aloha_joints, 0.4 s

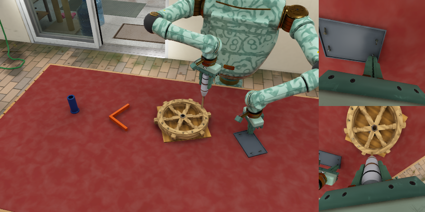R joints 100 25 -96 112 -122 102 -105, 415 -65 199, 1 0 -100, -35 -94 0, 37. L joints 82 35 -105 94 -131 87 -16, 455 191 16, -7 9 -99, -82 -57 0, 2. Torso joints 309. Base. Camera 1419 131 985, -67 -29 -68, -39 92 -1
[1.424, 0.606, -1.835, 1.643, -2.289, 1.517, -0.287, 0.01, 1.749, 0.445, -1.677, 1.950, -2.134, 1.782, -1.833, 0.33, 0.309, 0.000, 0.000, 0.000]

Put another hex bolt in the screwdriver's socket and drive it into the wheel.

[1.425, 0.649, -1.813, 1.703, -2.295, 1.472, -0.298, 0.00, 1.742, 0.445, -1.682, 1.950, -2.139, 1.776, -1.829, 0.25, 0.309, 0.000, 0.000, 0.000]
